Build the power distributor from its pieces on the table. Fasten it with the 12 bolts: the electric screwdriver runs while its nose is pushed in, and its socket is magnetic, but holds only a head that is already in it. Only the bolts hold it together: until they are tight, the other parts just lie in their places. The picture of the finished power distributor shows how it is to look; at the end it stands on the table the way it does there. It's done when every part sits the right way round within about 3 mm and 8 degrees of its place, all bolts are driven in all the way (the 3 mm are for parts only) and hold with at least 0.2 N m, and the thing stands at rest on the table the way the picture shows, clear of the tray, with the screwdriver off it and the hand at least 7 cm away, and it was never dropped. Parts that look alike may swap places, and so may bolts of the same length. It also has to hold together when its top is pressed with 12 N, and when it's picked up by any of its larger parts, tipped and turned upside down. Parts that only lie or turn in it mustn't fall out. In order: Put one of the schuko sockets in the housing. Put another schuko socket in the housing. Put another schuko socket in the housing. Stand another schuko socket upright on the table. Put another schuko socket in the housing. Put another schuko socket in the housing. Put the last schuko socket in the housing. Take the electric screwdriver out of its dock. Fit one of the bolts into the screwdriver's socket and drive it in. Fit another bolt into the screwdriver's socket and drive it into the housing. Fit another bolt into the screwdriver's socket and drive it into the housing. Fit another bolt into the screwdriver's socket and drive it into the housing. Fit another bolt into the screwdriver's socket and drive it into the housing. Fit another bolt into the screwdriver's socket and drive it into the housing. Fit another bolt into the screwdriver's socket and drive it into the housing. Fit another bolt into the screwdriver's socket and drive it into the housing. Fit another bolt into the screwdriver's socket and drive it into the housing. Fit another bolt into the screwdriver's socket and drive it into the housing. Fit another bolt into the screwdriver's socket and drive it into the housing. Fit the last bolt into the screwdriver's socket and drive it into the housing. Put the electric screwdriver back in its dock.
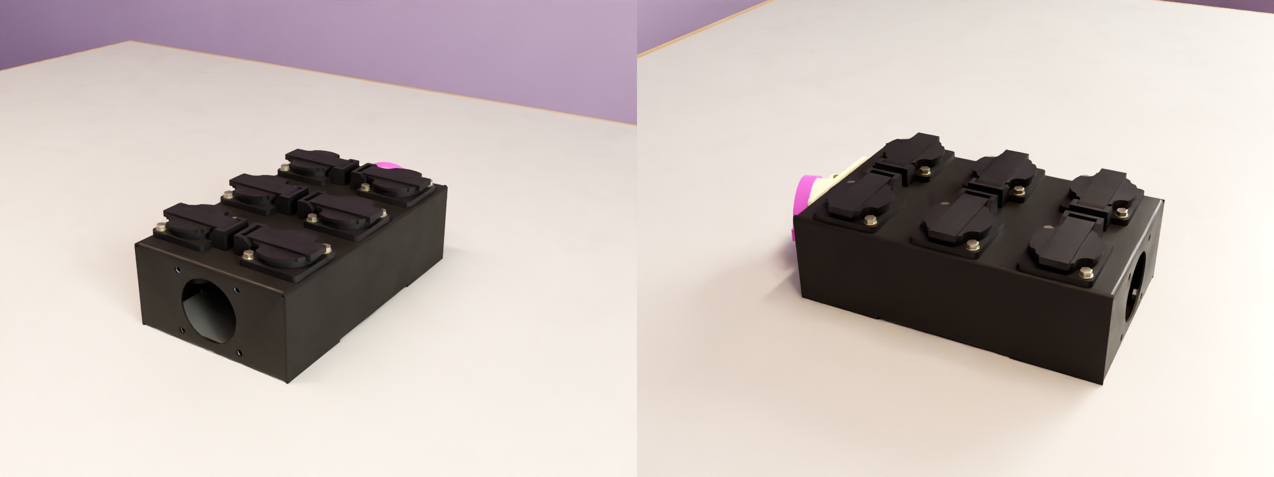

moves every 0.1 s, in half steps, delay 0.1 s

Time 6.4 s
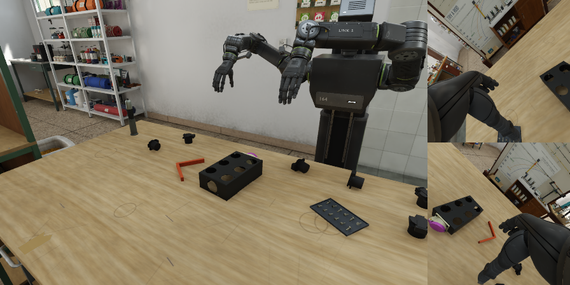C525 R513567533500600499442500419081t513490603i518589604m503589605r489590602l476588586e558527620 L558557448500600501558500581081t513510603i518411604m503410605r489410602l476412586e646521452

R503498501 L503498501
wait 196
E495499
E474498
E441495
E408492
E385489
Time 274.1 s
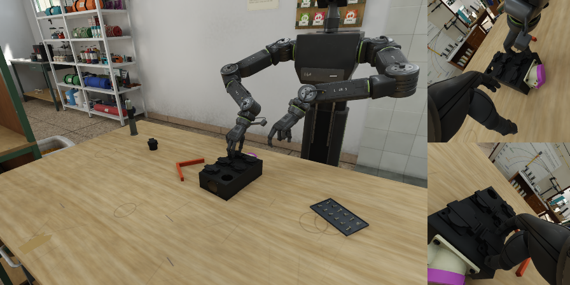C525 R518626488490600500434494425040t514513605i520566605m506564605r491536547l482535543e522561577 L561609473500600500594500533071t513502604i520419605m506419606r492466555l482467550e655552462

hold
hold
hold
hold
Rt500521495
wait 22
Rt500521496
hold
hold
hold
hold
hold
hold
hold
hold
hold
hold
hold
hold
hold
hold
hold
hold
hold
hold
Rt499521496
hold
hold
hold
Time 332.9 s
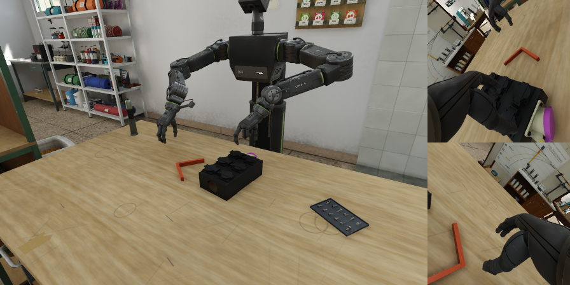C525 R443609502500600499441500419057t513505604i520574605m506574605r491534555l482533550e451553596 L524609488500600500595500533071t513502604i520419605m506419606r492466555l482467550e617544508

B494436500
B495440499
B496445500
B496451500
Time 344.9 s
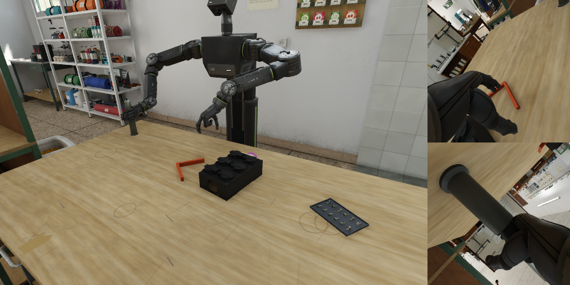C525 R363617603406507467534510406035t513519604i517567605m503568605r490569602l477570591e403554688 L490609516500600500595500532071t513502604i520419605m506419606r492466555l482467550e583544537

hold
Rm500501500
hold
hold
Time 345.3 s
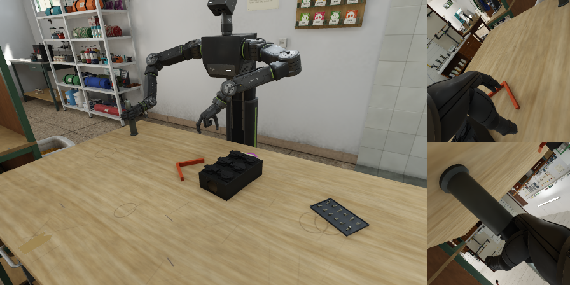C525 R363617603406507467534510406044t513511604i517568605m503568605r490569602l477570591e403554688 L490609516500600500595500532071t513502604i520419605m506419606r492466555l482467550e583544537

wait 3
Rt501502500i500494499m500499500
Rt506511499i500477489m500485494r500493498l500498500
Rt510526494i500465468m501471479r501475488l502485498
Rt512535487i500474456m501468459r502462463l505463483
Rt510528487i500491463m501480460r502472453l505463462
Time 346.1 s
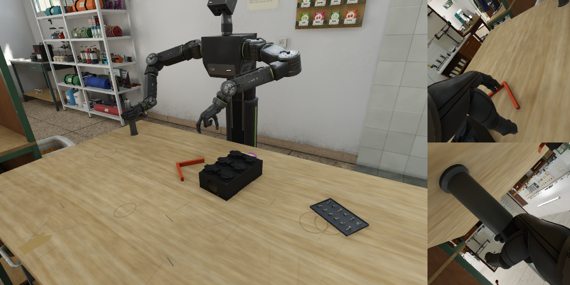C525 R363617603406507467534510406001t520528602i518537584m504545592r490551595l478560591e403554688 L490609516500600500595500532071t513502604i520419605m506419606r492466555l482467550e584544537

Rt505520487i500500481m500494474r500489462l501479459
Rt504511491i500502486m500500486r500501480l500498471
Ri500504485m500502486r500504482l501504479
Rt501507493i500505484m500505484r500505481l500506478
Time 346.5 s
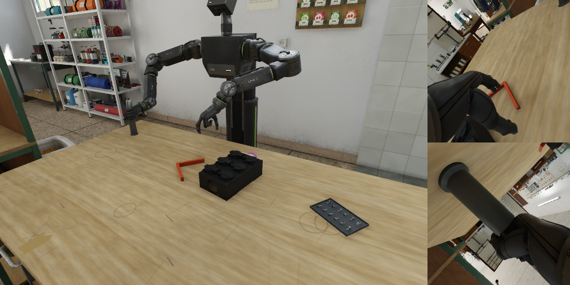C525 R363617603406507467533510406000t529548590i518532566m504531567r491528565l481528564e403554688 L490609516500600500595500532071t513502604i520419605m506419606r492466555l482467550e584544537

Rt500508494i500506483m500504484r500505482l500508478
Rt499508495i500506485m500506482r500508480l501507478
Rt499507496i499507485m500507482r500509479l502508478
R505490506t499505497i499507484m500509481r500510479l502508477
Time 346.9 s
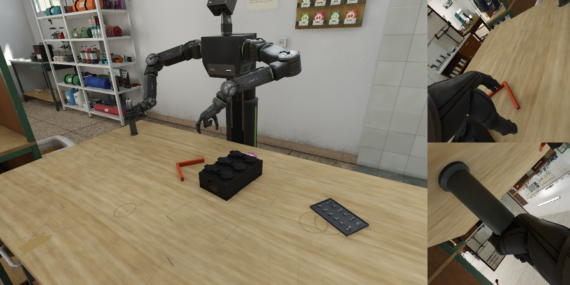C525 R363617603406506467533510406000t529552586i518531565m504530566r492527564l481527563e403554688 L490609516500600500595500532071t513502604i520419605m506419606r492466555l482467550e584544537

R504476505t499506497m501509482
R504460505500498500500i499507483m501509481r500510480l501508476
R502446503t499507496r500510479
R503434500m500509480l501510476
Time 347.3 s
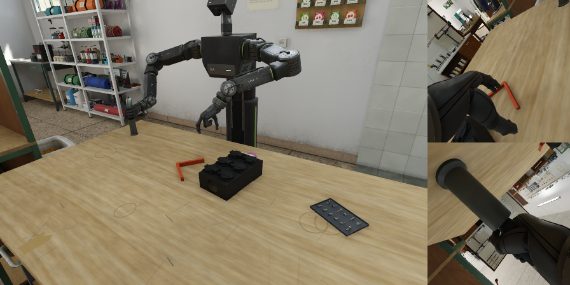C525 R363612604406506467533510406000t529552587i518531564m505529565r493526563l482526562e404551691 L490609517500600500595500532071t513502604i520419605m506419606r492466555l482467550e584544537

R502424499t498508495i498507483m500509481r499510478
R502410499t498508495i498507482r499510479l501510475
R501402502t498509495m500509480r499510478l500510476
R501404502t498509494l500510475
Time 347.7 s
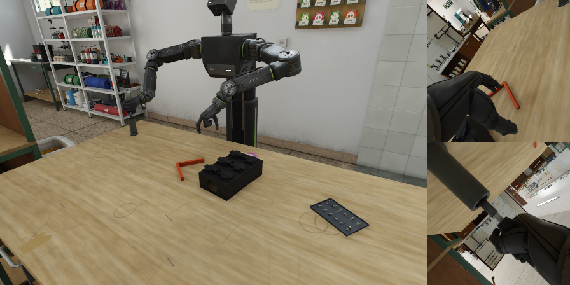C525 R363601603406506467534511406000t529553587i518530564m505528565r493525562l483525562e405546698 L490609516500600500595500532071t513502604i520419605m506419606r492466555l482467550e584544537

R501414502
R501434502i497507482r499511478l500510474
R501460502t498510493i497507481m500510479
Rr499511477l500511475
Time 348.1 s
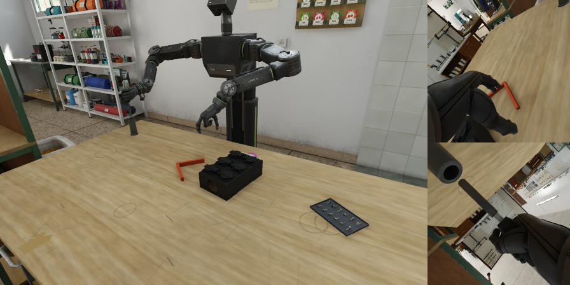C525 R363587603406507467534511406000t529553586i517530564m505528564r492524562l483524561e406542703 L490609516500600500595500532071t513502604i520419605m506419606r492466555l482467550e584544537

Rm500510479
Rt498510493i497507481l500510475
hold
Rr500512477
Rt498511492i496507480l500509475
Rr500512476
hold
